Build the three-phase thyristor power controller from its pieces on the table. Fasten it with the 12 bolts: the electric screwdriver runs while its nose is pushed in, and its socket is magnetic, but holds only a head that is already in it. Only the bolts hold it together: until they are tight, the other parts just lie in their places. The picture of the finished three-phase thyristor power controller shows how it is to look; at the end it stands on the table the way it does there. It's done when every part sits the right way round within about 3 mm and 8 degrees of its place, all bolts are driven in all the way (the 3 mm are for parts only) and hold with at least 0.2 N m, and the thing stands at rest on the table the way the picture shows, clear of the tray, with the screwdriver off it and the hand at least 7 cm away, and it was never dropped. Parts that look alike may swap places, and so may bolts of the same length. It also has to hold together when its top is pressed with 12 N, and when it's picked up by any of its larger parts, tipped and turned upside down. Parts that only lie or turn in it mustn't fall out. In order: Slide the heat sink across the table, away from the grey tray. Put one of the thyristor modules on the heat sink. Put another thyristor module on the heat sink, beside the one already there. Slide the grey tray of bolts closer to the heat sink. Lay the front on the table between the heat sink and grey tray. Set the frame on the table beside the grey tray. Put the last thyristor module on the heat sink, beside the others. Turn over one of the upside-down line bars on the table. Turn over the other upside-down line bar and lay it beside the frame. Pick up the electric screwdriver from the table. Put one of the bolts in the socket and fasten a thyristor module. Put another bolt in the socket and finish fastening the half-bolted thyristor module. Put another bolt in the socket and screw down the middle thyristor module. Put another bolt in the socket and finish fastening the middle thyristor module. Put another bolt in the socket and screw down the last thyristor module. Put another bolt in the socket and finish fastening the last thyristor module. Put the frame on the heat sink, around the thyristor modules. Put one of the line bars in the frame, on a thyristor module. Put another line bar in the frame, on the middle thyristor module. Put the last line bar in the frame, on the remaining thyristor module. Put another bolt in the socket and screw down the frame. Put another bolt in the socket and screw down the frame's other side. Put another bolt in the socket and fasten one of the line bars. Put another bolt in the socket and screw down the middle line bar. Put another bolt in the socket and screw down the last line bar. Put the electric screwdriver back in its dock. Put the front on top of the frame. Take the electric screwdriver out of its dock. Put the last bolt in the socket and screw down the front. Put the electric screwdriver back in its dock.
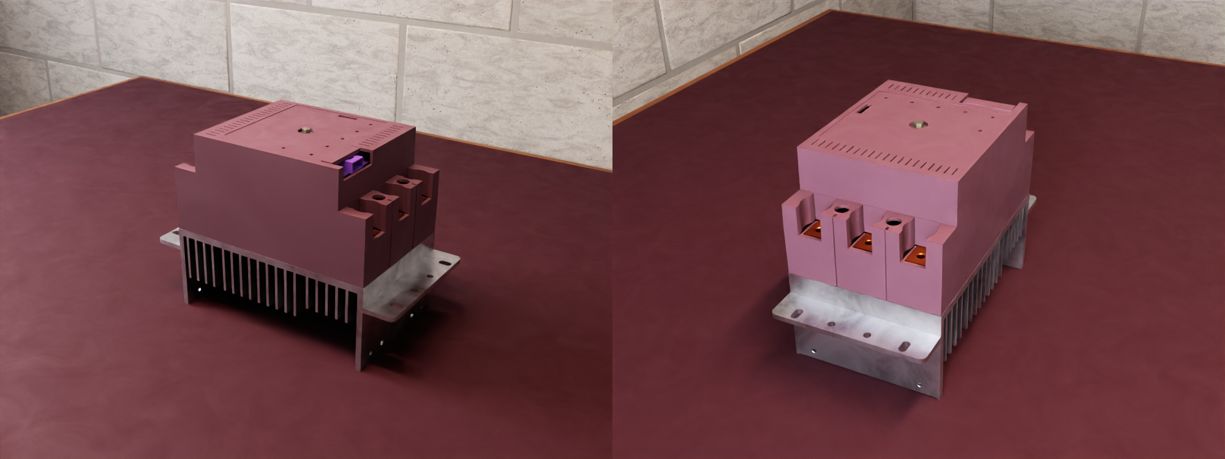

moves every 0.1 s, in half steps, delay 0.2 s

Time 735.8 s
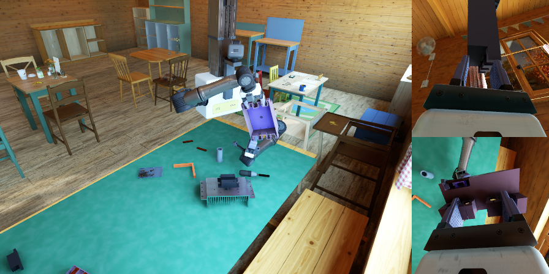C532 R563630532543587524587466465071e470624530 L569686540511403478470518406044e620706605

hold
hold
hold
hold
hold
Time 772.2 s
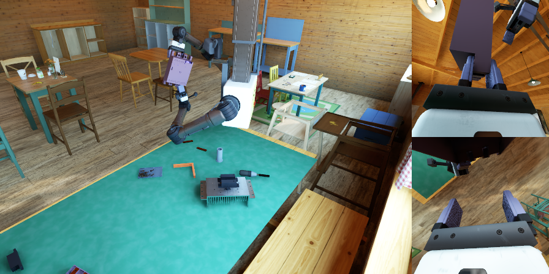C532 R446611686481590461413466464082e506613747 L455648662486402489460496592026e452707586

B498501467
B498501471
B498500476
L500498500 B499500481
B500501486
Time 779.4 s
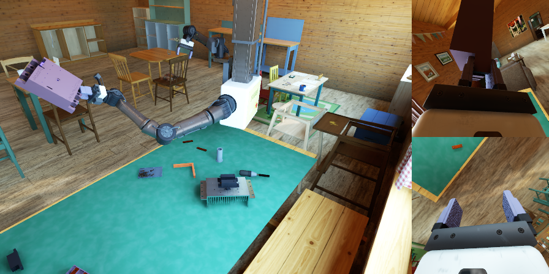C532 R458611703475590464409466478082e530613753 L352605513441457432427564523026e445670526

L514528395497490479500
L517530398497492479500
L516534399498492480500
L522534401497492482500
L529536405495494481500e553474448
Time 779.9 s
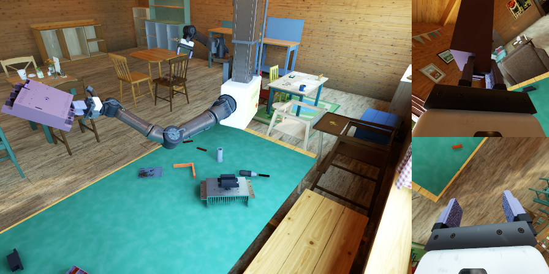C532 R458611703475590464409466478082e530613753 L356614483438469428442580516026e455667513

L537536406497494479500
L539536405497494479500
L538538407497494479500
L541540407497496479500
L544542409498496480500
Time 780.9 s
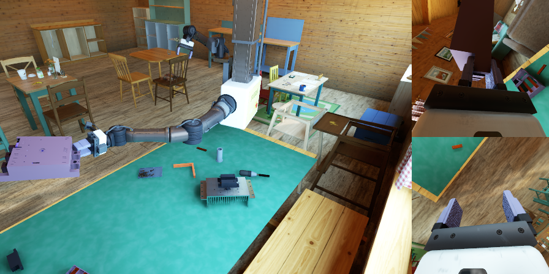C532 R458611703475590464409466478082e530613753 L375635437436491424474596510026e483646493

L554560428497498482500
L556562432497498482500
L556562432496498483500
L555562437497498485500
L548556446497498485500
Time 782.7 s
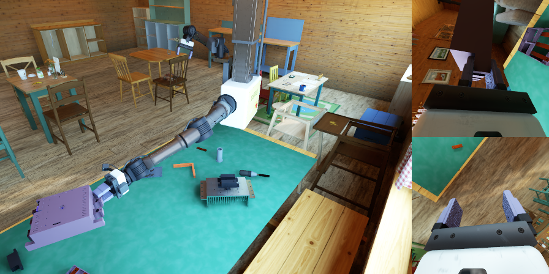C532 R458611703475590464409466478082e530613753 L401665405438509422505600508026e492642490

R500544500e499548494 L498542499e502550501
R501548498e501552496 L500546500e503554500
R498560499e500560497 L500556500e503562500
R498566499e501568496 L498564499e500570500
R500570500e502574494 L498568499e499576502
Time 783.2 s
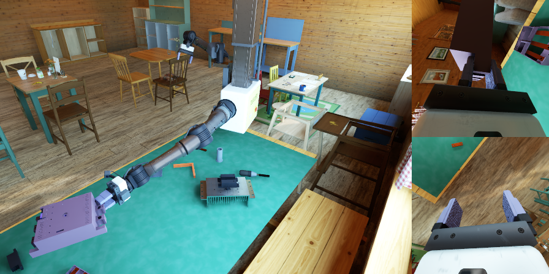C532 R458620703475590464409466478082e530623754 L401673405438509422505600507026e492652490

R500574500e503578490 L500570500e500578503
R500576500e506582487 L499572502e499580504
R500576500e508582481 L500572500e498580506
R500572500e509580476 L500568500e496578507
R500570500e510578472 L500566500e497576510
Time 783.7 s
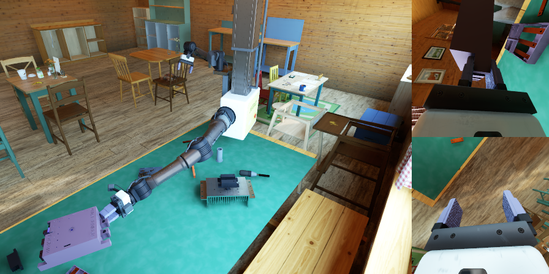C532 R458640703475590464408466478082e529641756 L401694405438508422505600507026e493671489

R500562500e513574469 L500560500e497570510
R500556500e514566465 L500554500e495562512
R501548498e515558463 L500544500e495554512
R498540499e515550463 L500534500e495544512
R498528499e515540463 L500524500e497534510
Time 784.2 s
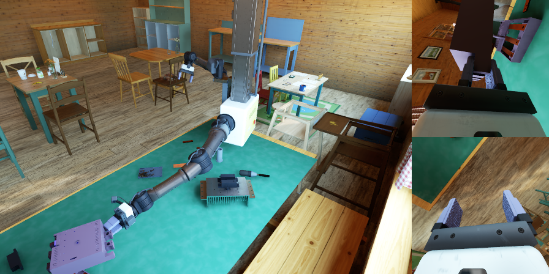C532 R458656703475590465408466478082e528658758 L401710405438508422505600507026e493688488

R500516500e514528465 L500514500e495524512
Re514518467 L500504500e497514510
Re512510473 Le497506510
Re508506478
hold
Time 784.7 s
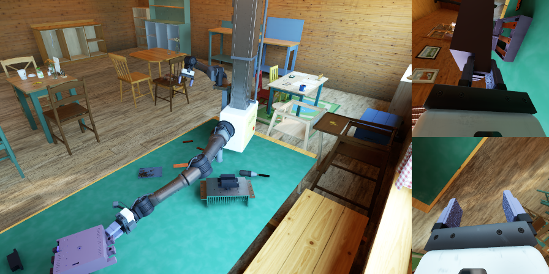C532 R458664703475590464408466478082e529665756 L401718405438509422505600507026e493695489

hold
R498500499
L495500496
L491498490
L488496483
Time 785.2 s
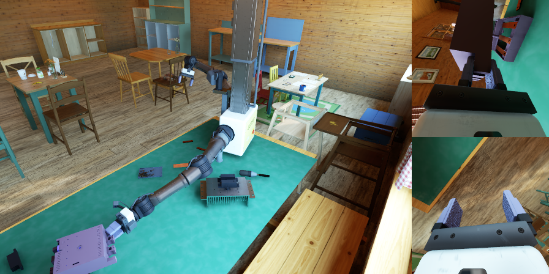C532 R458664703475590464409466478082e530666753 L401718405438509422505600507026e493696489

L488494483
L488494483
L487494484
L484494484
L484492484
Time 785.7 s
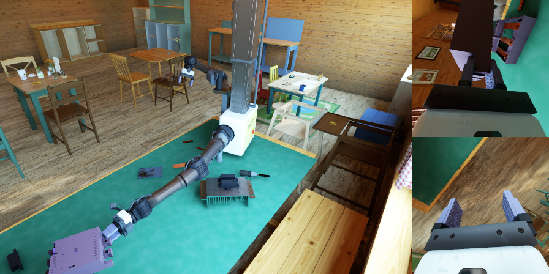C532 R458664703475590464409466478082e530666753 L398717401438509422505600507026e488700491

L489496485
hold
hold
hold
hold
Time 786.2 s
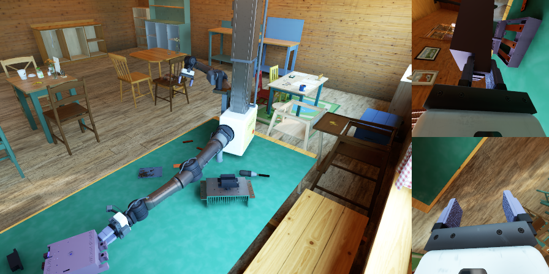C532 R458664703475590464409466478082e530666753 L396717398438509422505600507026e481706493

hold
hold
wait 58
L498504496
L498514496
L497522497500500503500
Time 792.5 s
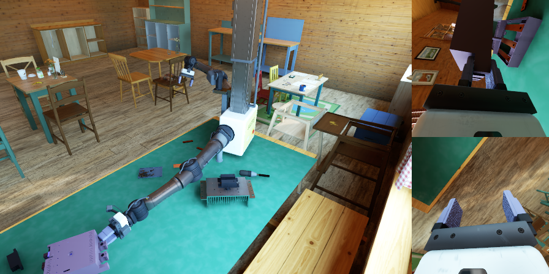C532 R458664703475590464409466478082e530666753 L396717398438509422505600507026e481706493

L497522497
L497520497
L496518499
L497516497
L500516497497500503500
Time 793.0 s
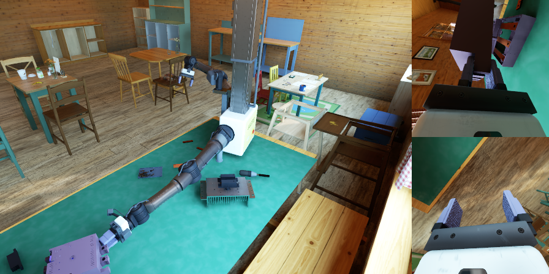C532 R458664703475590464409466478082e530666753 L396722398438509422505600508026e479709494

L498516499
L497516500
L500512503
L502508507
L503502505
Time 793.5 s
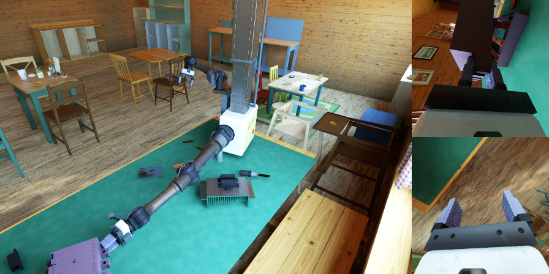C532 R458664703475590464409466478082e530666753 L396728397438508422504600507026e476713496

hold
hold
hold
hold
hold
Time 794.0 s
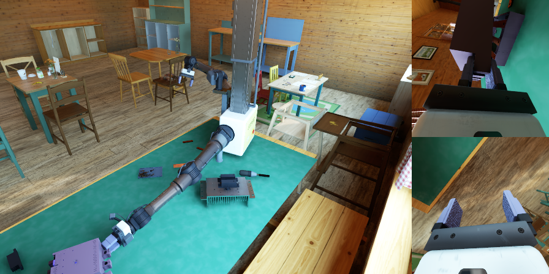C532 R458664703475590464409466478082e530666753 L397730398438508422504600507026e479711494

hold
hold
L499496504
L501496511
L507496516
L507496519497500500500
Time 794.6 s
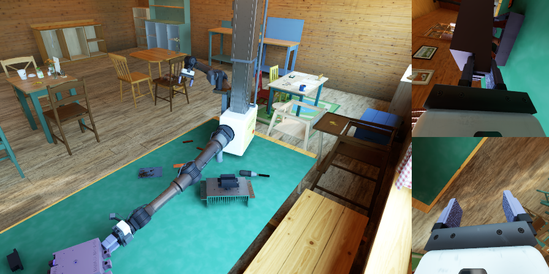C532 R458664703475590464409466478082e530666753 L397730398438508422504600507026e479711494

L508496522499500502500
L511498525
L512500526500500500500
L511500522500498500500
L507500519
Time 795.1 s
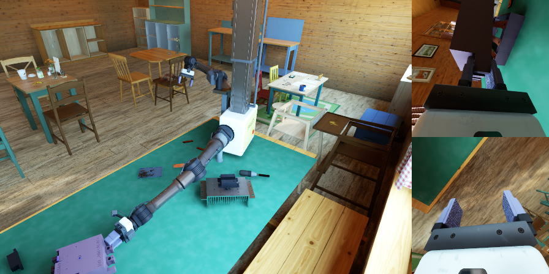C532 R458664702475590464409466478082e530666753 L398729402439508421503600507026e486702491

L507500519
R502500501 L506500518
hold
L501500506500500500500
hold
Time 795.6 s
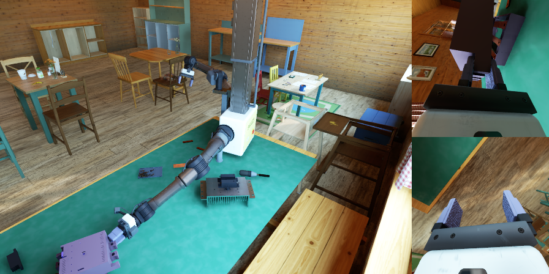C532 R458664702475590464409466478082e530666753 L401729407440507420504600507026e489697490

hold
hold
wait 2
L504502514500498500500
L509502530
L515502544500496500500
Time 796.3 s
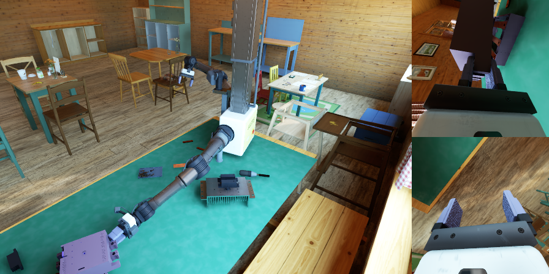C532 R458664703475590464409466478082e530666753 L401729407440507420504600507026e489697490

L519502552499496502500
L519502555499496502500
L520500558502494501500
L517498555500494500500
L515500557500496500500
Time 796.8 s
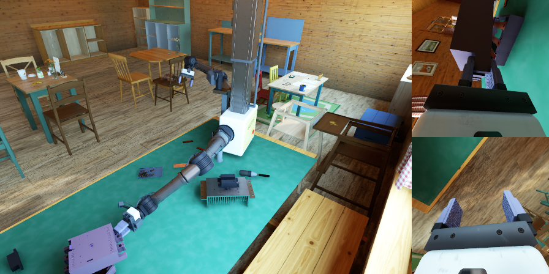C532 R458664702475590464409466478082e530666753 L404730418444507417503600507026e495689490

L516498560500498500500
L516498560502498501500
L515500557500496503500
L515500557499494502500
L514498558499496502500
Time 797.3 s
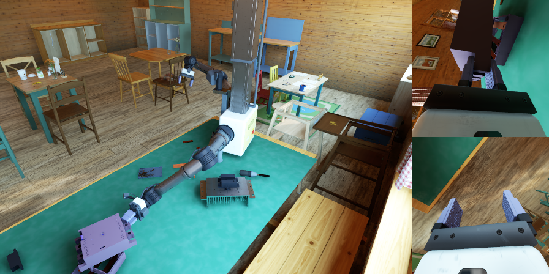C532 R458664702475590464409466478082e530666753 L409729432449508414503600507026e499683490

L511500559500496500500
L511502559499496502500
L508502556499494502500
L508500559500496500500
L510496560500496500500
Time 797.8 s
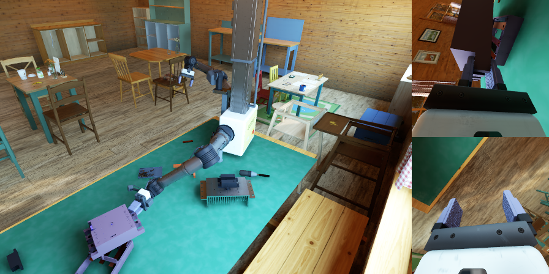C532 R458664702475590464409466478082e530666753 L412729446454507411502600507026e501680491

L510496560499496502500
L508498559499496502500
L506500559499496502500
L506500559499496502500
L506500559499496502500
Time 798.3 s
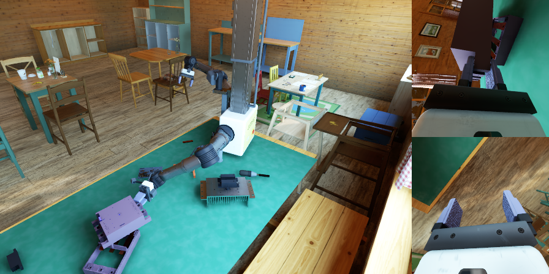C532 R458664702475590464409466478082e530666753 L415729460460508409502600508026e501680491

L506502559499496502500
L504502561499496502500
L504502561499494502500
L502498551
L500490534499498502500
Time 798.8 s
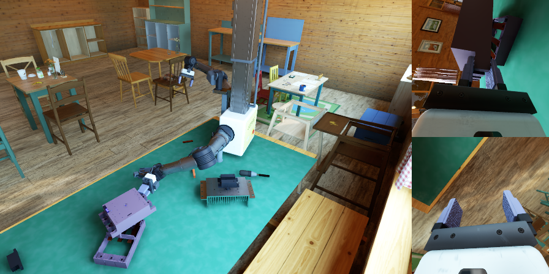C532 R458664702475590464409466478082e530666753 L417729474465508407502600507026e497683491

L499468520
L498444506499500502500
L497424500e528480497
L497414500
L498424499
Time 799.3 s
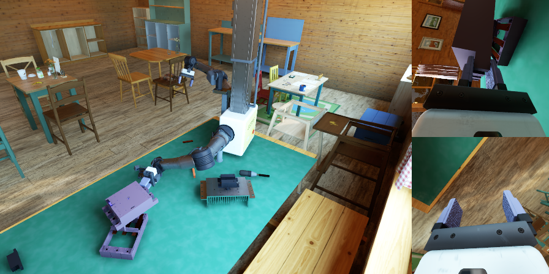C532 R458664703475590464409466478082e530666753 L417725482468509406502600509026e497683491

L500438497
L498462499
hold
hold
hold
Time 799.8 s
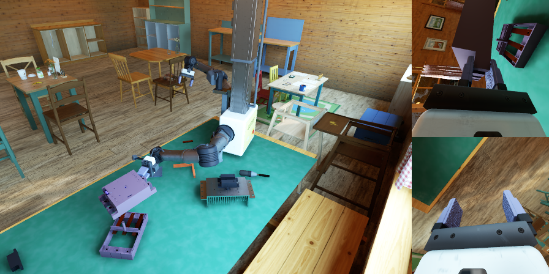C532 R458664703475590464409466478082e530666753 L417707482467509406501600509027e502679491

hold
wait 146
R500498500 L500494500
R500490500 L500486500e500488500
R498478499 L498476499e500478500
R498468499e500466500 L498466499e498466499
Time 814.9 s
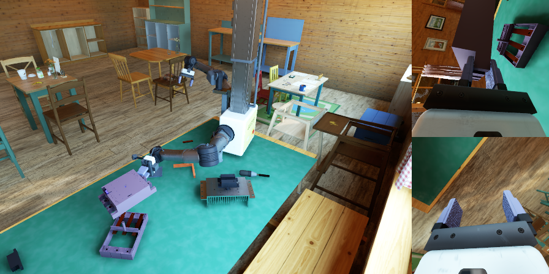C532 R458664703475590464409466478082e530666753 L417706482467508406501600509027e502679491

R498460499e500458500 L498458499e500458500
R500450500e502448501 L500448500e500446500
R500442500e500442500 L500442500e499440502
R500436500e499434502 L500434500e498434499
R498430499e499428504 L498428499e497428497
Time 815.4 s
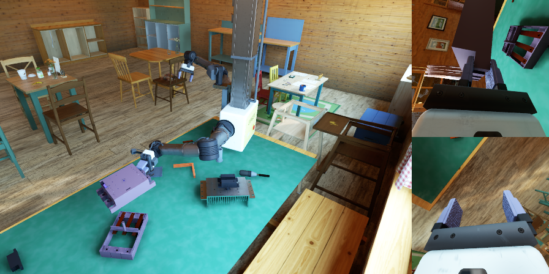C532 R458655703475590464409466478082e530657753 L417697482467508406501600509027e502670491

R498426499e498424509 L498424499e497424495
R500424500e497420513 L501422498e496420492
R500426500e495418519 L501422498e493418489
R500426500e494416523 L500424500e490418484
R498428499e491416529 L498428499e488420480
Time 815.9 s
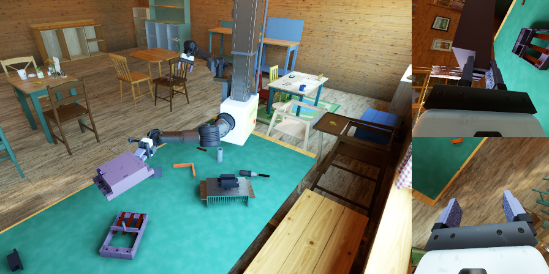C532 R458634703475590464409466478082e531640750 L417677482467509406501600509027e503652493

R498434499e490418534 L498432499e486424476
R498440499e488422539 L501438498e486426473
R498448499e490428544 L501446498e485432472
R498458499e489436545 L500456500e483442470
R498468499e487446547 L500466500e481452469
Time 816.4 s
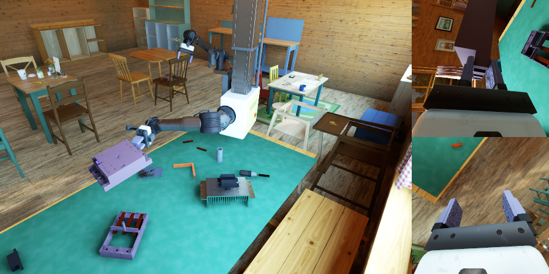C532 R458617703474590464409465478082e531623748 L417659482468508406501600508027e504635495

R498476499e489456545 L500476500e483464470
Re490470541 L501486498497500500500e486476473
Re489482535 Le488486477
Re491488526 Le490492484
hold
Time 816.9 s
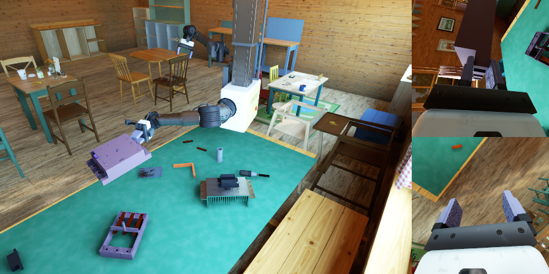C532 R458611703475590464409466478082e531614750 L417653482468508406501600508027e504626493

hold
hold
R500496500
hold
hold
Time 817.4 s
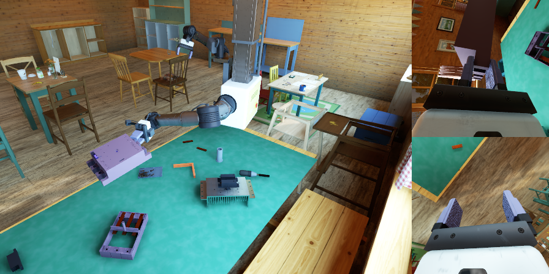C532 R458611703475590464409466478082e530613753 L417653482467508406501600508027e502626491

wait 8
L493498505494504501500
L476496519484512497500
L457494537472524493500
L439490558459534490500
L432488576451540488500
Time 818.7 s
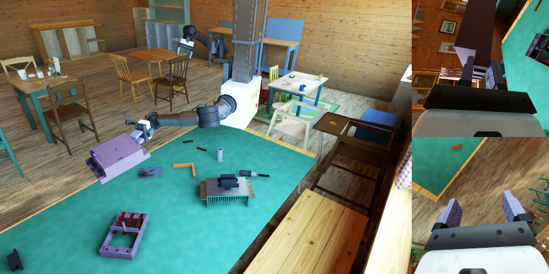C532 R458611703475590464409466478082e530613753 L416653483466507406502600506027e501626492

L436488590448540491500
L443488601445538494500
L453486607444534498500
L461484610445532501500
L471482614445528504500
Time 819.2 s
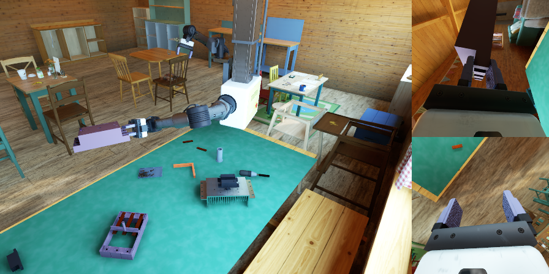C532 R458611703475590464409466478082e530613753 L399650504435474429506592461027e490628494

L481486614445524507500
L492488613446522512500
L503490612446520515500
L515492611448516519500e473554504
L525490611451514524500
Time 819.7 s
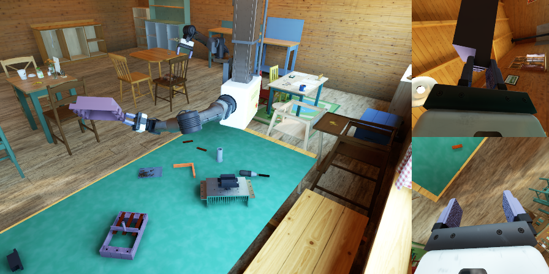C532 R458611703475590464409466478082e530613753 L393647534423445466490562422026e480637496

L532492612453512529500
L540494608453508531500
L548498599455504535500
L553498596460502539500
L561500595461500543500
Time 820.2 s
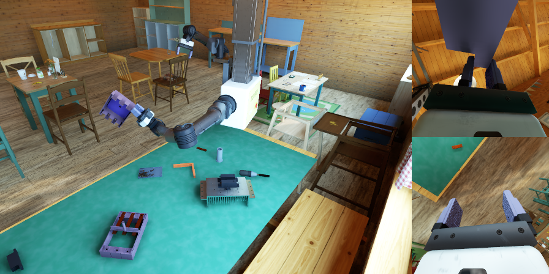C532 R458611703475590464409466478082e530613753 L399646563435424505472518406026e475658496

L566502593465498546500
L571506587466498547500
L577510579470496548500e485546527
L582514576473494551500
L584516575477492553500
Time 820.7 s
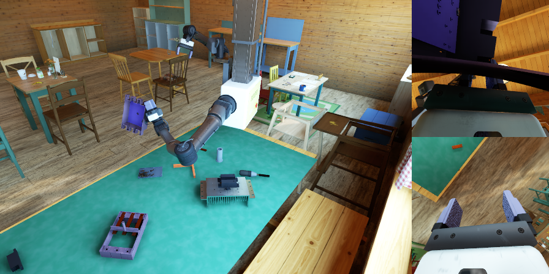C532 R458611703475590464409466478082e530613753 L413647585461413531473479406026e474684501

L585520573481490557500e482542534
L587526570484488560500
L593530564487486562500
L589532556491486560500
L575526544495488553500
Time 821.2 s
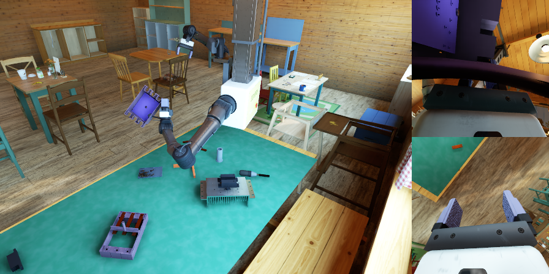C532 R458611703475590464409466478082e530613753 L437653606503413550501450413026e471695509

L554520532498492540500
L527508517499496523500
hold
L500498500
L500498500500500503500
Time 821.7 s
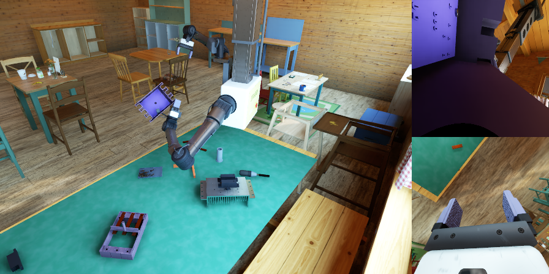C532 R458611703475590464409466478082e530613753 L454659616530422555528453417026e468701514

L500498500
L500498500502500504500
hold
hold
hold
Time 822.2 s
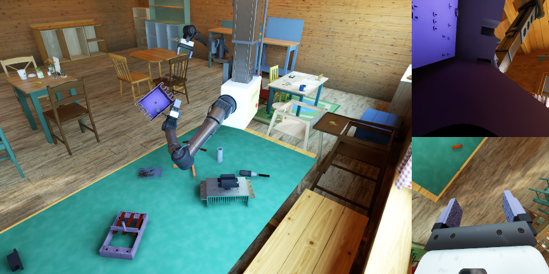C532 R458611703475590464409466478082e530613753 L454659616531422554529454416026e468701515

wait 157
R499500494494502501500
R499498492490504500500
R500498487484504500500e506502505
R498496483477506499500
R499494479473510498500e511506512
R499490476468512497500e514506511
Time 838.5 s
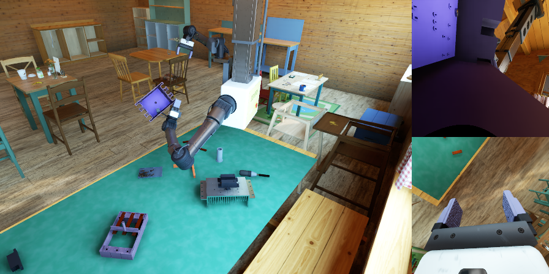C532 R458610701474587459408465482082e531613753 L454659616531422554529454416026e468702515

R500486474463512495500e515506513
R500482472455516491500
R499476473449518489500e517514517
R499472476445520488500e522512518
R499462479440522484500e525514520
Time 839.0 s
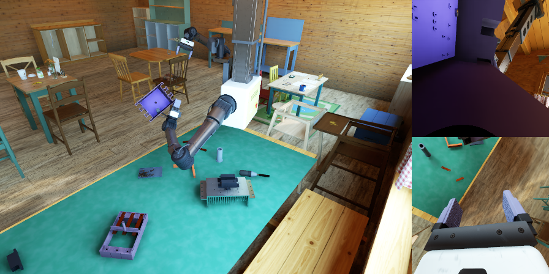C532 R458607694471572437406466504082e534616756 L454659616531422554529454416026e468701515

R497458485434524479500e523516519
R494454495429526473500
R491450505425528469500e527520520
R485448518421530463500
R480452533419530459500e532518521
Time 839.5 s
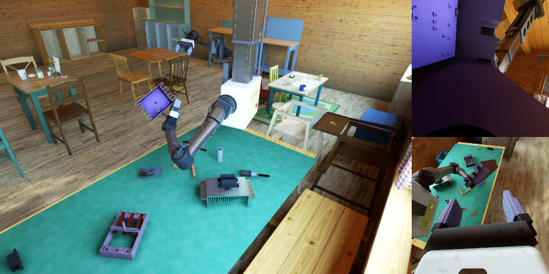C532 R458598689464534413407495536082e539620761 L454659616531422554529454416026e468702515

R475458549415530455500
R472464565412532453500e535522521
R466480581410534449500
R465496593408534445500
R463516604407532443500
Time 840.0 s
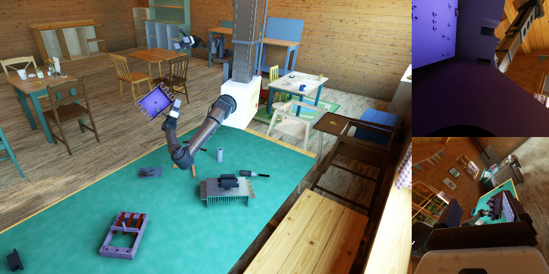C532 R453587697446490416426553541082e547625767 L454659616531422554529454416026e468701515

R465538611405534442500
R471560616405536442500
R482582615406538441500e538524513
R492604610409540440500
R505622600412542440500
